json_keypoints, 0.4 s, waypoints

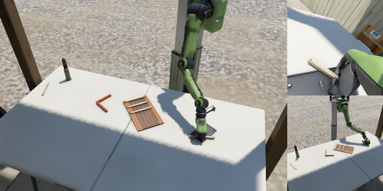R 490 -496 4, 3 -5 -100, 73 -69 6, 1, tips 18 34 106, 19 56 108, 6 44 64, -10 42 57. Base. Camera 1024 -1391 1197, -59 48 -65, 63 77 -1
{"arm": {"points": [485.3, -489.7, 123.6, 481.9, -489.1, 3.2, 497.1, -503.5, 4.5], "thumb": [18.0, 34.1, 106.2], "index": [18.9, 55.9, 107.5], "middle": [6.3, 44.4, 64.5], "ring": [-10.1, 42.2, 56.9]}, "base": [0.0, 0.0, 0.000]}

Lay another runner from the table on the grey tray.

{"arm": {"points": [484.5, -489.5, 122.5, 480.4, -488.3, 2.1, 496.9, -504.0, 3.5], "thumb": [18.0, 32.1, 106.7], "index": [18.8, 57.6, 107.6], "middle": [6.3, 44.4, 64.4], "ring": [-10.1, 42.2, 56.8]}, "base": [0.1, 0.0, 0.000]}
